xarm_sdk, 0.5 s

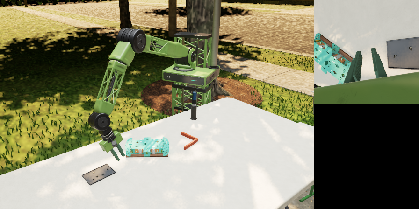R 978 62 819, -18 34 -92, 93 -24 -27, 26. Base. Camera 1859 820 1641, -78 -47 -41, -50 86 -2
arm.set_servo_cartesian([977.6, 62.1, 819.0, -164.0, -15.8, 71.0])
arm.set_gripper_position(210)
base.move(0.0, 0.0, 0.0)

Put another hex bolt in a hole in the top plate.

arm.set_servo_cartesian([1027.6, 20.3, 792.6, -176.9, -2.4, 54.0])
arm.set_gripper_position(211)
